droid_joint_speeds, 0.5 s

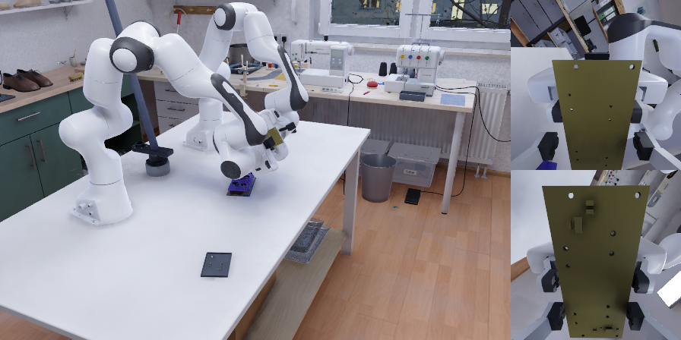R joints -10 23 30 132 101 71 -96, 512 -10 979, 0 100 -1, -50 1 87, 63. L joints 6 21 14 135 106 78 82, 490 12 965, 0 -100 -1, -50 -1 87, 78. Camera 1158 -1452 1587, -40 82 -42, 90 42 -2

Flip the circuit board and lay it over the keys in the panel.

[0.00, 0.00, 0.00, 0.00, 0.00, 0.00, 0.00, 0.35, 0.01, 0.00, 0.01, 0.00, 0.01, -0.01, 0.00, 0.35]
